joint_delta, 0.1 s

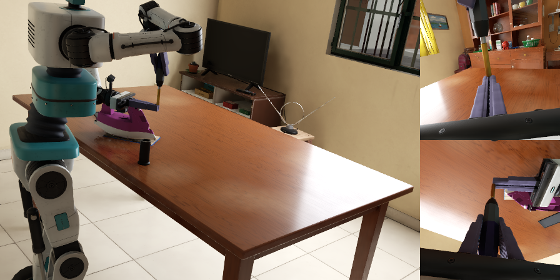R joints 101 19 -80 115 -100 83 -121, 416 51 341, 37 30 -88, -64 77 0, 29. L joints 58 54 -121 126 -77 -54 -55, 403 50 196, 73 -68 -1, -68 -73 0, 2. Torso joints 403. Base. Camera -276 -1712 726, 44 84 -32, 89 -43 12

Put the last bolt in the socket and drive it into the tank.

R497500498500500499501490 L500502501503496498499498 B500500500
